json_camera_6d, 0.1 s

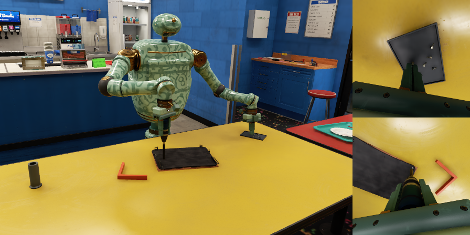R -55 65 1329, -2 96 29, -62 22 -75, 36. L 484 96 1852, 4 99 15, 90 -10 43, 2. Base. Camera 661, 3 -95 -30
{"right": {"position": [-0.055, 0.065, 1.329], "rotation": [0.784, 0.197, -0.588, -0.620, 0.215, -0.755], "gripper": 0.036}, "left": {"position": [0.484, 0.096, 1.852], "rotation": [-0.440, -0.114, 0.891, 0.897, -0.103, 0.430], "gripper": 0.002}, "base": [0.000, 0.000, 0.000]}

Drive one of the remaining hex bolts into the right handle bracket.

{"right": {"position": [-0.055, 0.064, 1.329], "rotation": [0.784, 0.196, -0.589, -0.620, 0.215, -0.754], "gripper": 0.000}, "left": {"position": [0.475, 0.080, 1.837], "rotation": [-0.490, -0.113, 0.864, 0.871, -0.088, 0.483], "gripper": 0.000}, "base": [0.000, 0.000, 0.000]}
